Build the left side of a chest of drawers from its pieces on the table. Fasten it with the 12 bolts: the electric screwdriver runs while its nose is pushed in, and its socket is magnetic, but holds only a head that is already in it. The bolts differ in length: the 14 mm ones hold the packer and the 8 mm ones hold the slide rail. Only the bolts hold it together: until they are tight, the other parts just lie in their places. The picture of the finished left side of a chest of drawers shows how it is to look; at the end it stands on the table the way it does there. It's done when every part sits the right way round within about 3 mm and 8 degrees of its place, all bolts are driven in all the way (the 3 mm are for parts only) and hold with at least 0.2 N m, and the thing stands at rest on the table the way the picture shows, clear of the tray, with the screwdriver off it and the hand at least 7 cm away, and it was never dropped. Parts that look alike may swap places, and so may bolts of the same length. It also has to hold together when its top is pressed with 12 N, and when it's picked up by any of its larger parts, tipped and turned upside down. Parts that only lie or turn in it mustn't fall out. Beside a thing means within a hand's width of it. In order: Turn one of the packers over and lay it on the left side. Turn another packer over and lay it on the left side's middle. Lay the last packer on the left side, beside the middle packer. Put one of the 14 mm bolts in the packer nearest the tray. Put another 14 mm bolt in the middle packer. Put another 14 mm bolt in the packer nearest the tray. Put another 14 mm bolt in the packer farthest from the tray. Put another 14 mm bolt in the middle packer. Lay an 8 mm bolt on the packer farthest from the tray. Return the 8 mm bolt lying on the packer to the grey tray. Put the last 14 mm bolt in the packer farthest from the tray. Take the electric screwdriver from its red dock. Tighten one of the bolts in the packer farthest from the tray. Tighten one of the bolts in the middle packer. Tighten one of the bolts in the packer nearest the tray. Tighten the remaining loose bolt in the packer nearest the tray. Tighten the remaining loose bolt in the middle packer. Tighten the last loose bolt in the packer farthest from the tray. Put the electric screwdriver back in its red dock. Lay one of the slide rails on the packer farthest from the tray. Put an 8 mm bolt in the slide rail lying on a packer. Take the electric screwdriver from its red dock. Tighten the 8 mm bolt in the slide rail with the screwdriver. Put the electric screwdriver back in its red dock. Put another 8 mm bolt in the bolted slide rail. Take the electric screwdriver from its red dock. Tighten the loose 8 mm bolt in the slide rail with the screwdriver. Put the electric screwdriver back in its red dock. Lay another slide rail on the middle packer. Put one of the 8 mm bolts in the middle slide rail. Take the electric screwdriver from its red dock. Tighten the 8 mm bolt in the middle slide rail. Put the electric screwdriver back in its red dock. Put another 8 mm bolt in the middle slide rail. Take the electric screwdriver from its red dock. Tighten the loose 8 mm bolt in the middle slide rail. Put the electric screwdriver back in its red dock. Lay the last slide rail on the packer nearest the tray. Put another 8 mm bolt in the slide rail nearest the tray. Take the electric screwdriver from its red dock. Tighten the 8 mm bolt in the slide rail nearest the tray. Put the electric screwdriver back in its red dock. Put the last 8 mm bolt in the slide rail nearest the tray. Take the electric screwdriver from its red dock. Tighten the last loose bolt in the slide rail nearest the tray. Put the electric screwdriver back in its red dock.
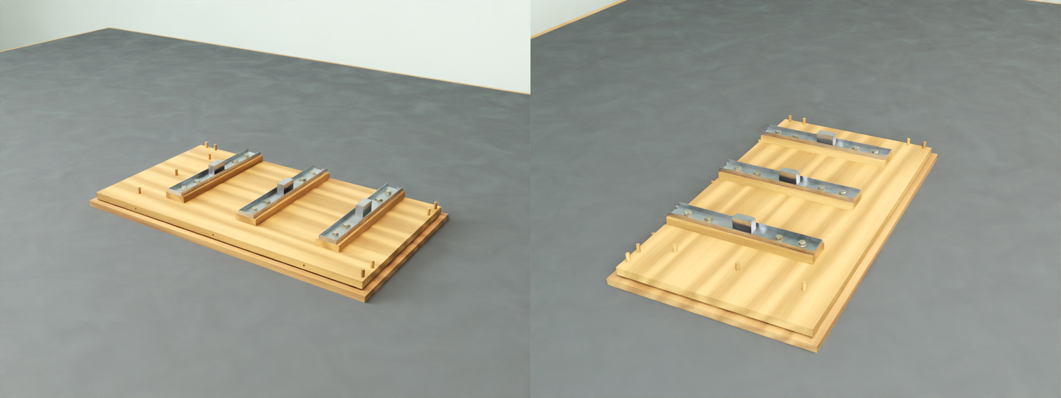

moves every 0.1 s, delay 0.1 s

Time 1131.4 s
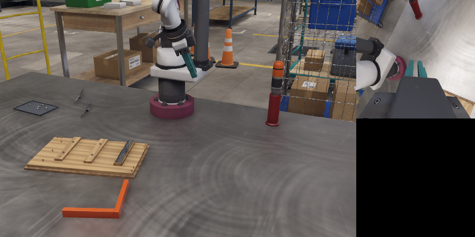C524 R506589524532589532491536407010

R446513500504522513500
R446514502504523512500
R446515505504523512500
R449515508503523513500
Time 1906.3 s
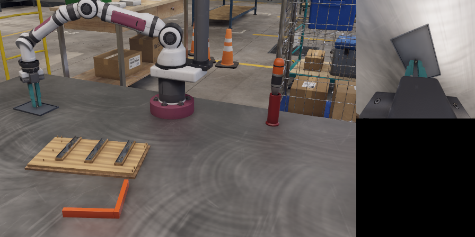C524 R360640590499600501422500438010

R498501501500495500500
R499500501500496500500
R500500501500497500500
hold
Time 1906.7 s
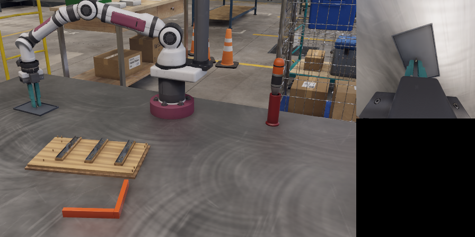C524 R360640590500600501426500433010

hold
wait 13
R499500500500500500497
hold
R500499499
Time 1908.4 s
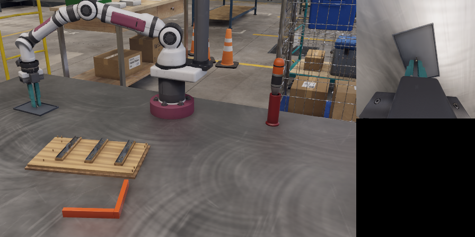C524 R360640590499600501426500433010

hold
hold
hold
R499500500500500500497
hold
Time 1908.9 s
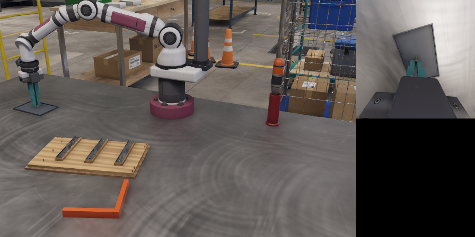C524 R360640590499600501426500433005

hold
R501500500500500500507
hold
R500500500
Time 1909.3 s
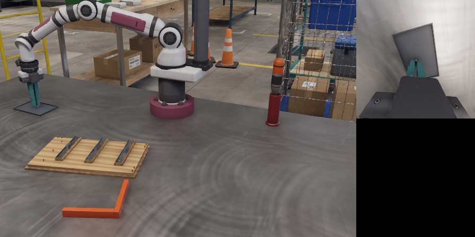C524 R360640590499600501426500433005

hold
hold
hold
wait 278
R500495500500500500504
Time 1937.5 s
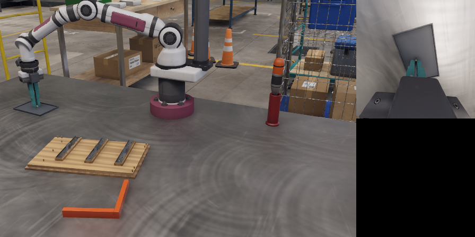C524 R360639590499600501426500433005

R500486501
R503476495499504499500
R508468485496512496500
R515468472494521493500
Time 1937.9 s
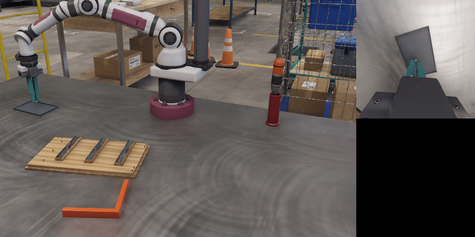C524 R361630587501600499421500439005

R521474460493528489500
R525482453493532486500
R526487449493535484500
R527491448493537481500
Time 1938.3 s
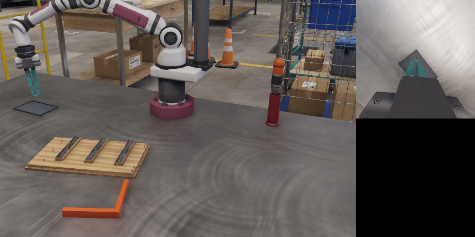C524 R372621566517597484402515487005

R527493449495538479500
R526494451497538477500
R527495452498537476500
R526496454500536474500
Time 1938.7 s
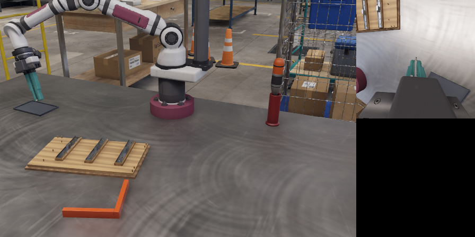C524 R383618545534588466419545538005

R524497456502535472500
R523497457503533471500
R524497458504532470500
R523496457506530468500
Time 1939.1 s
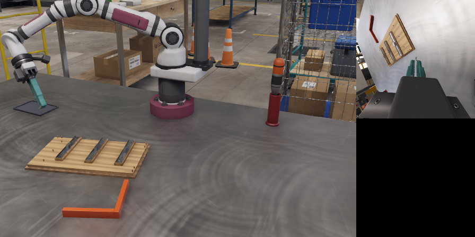C524 R393617527548573451471566569005

R523496455508528467500
R524497455509526466500
R525497455510525465500
R526498454511523464500
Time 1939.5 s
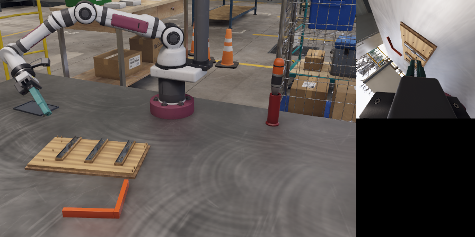C524 R402616510559556442523557579005

R528500452511520464500
R527504451511517466500
R526509452511514468500
R522517460510511472500
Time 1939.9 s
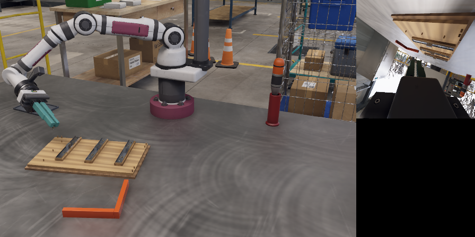C524 R413617490567535434563521575005

R515525472507508479500
R508526484504506487500
R503521493502503494500
R500514498
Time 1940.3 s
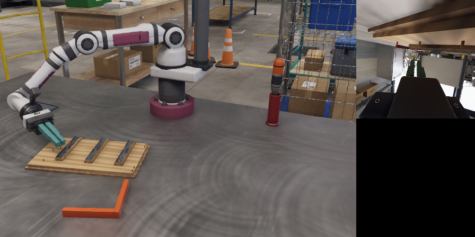C524 R417627482568526432571501571005

R499508499
R499504499
hold
hold
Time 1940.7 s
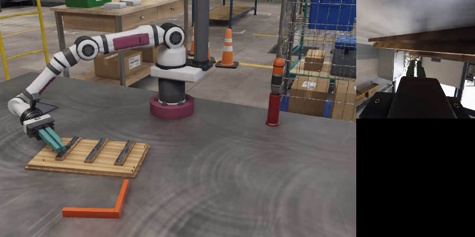C524 R417629481568526431571501570005

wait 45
R499500499
hold
R500501499
R499503500
